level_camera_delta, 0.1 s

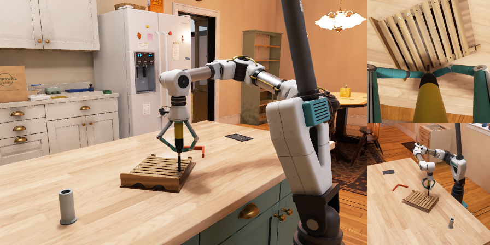R -19 349 1053, 0 100 2, 90 -1 44, 20, tips 0 -16 166, 15 8 166, -13 8 165. Base. Camera 446, 0 20 98, 100 1 0

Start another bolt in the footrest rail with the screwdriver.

R500501500500500500485t500518489i472491481m524485480
